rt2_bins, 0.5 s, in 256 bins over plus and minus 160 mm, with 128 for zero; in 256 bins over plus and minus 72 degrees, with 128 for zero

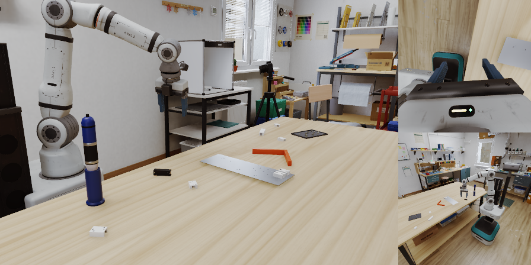R 335 -310 936, 22 13 -97, 17 -98 -10, 84. Base. Camera -543 -1025 1147, 80 54 -25, 56 -83 0

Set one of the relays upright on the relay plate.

0 59 76 114 131 117 135 81 128 128 128
